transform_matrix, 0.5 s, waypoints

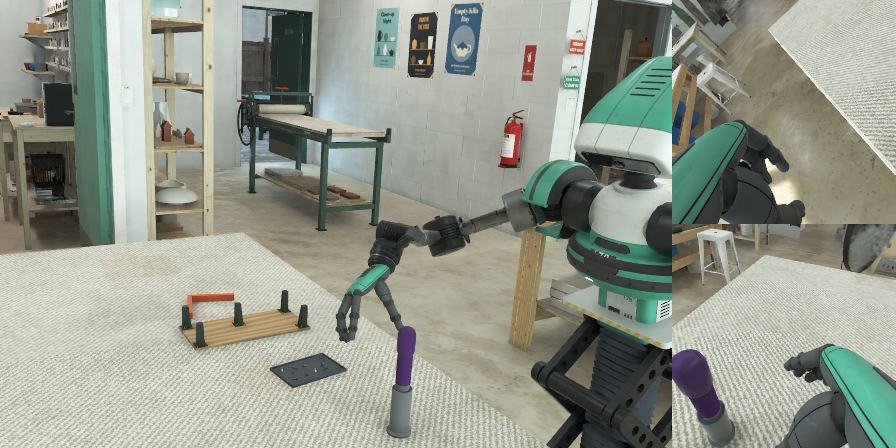R 640 -108 171, 0 50 -87, 100 -1 0, 96, tips 15 -12 123, 21 105 124, 4 106 125, -13 107 122, -28 104 102. L 398 401 280, 0 0 -100, -100 0 0, 20, tips 15 -23 125, 15 -71 126, 6 -44 74, -10 -40 66, -21 -39 60. Base. Camera 1283 852 686, -48 -84 -25, -88 48 5
right matrix: 0.009 1.000 0.001 0.640 0.865 -0.008 0.501 -0.108 0.501 -0.004 -0.865 0.171; gripper: 0.096; thumb: 0.015 -0.012 0.123; index: 0.021 0.105 0.124; middle: 0.004 0.106 0.125; ring: -0.013 0.107 0.122; little: -0.028 0.104 0.102
left matrix: 0.000 -1.000 0.001 0.398 -1.000 0.000 0.005 0.401 -0.005 -0.001 -1.000 0.280; gripper: 0.020; thumb: 0.015 -0.023 0.125; index: 0.015 -0.071 0.126; middle: 0.006 -0.044 0.074; ring: -0.010 -0.040 0.066; little: -0.021 -0.039 0.060
base: 0.000 0.000 0.000

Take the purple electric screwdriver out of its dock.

right matrix: 0.009 1.000 0.000 0.640 0.865 -0.008 0.502 -0.109 0.502 -0.004 -0.865 0.171; index: 0.021 0.106 0.124; middle: 0.004 0.107 0.125
left matrix: 0.000 -1.000 0.002 0.398 -1.000 0.000 0.006 0.400 -0.006 -0.002 -1.000 0.280; gripper: 0.019; thumb: 0.015 -0.022 0.125; middle: 0.006 -0.043 0.074
base: -0.004 0.021 0.000
